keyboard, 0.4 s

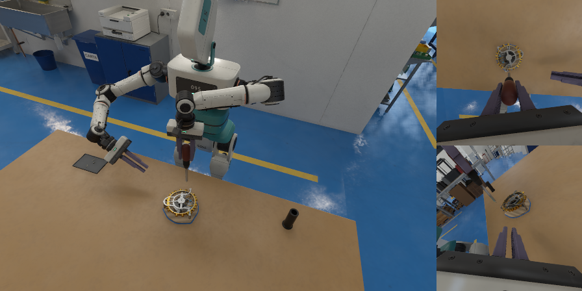R -285 837 714, 81 53 -26, -57 59 -57, 12. L -80 683 656, 0 100 0, -100 0 10, 35. Base. Camera 954, 5 68 73, 100 -7 0

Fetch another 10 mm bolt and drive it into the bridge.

R> a43 f5 w11 i18 e16 l1 z4 L> d13 f27 s5 x10
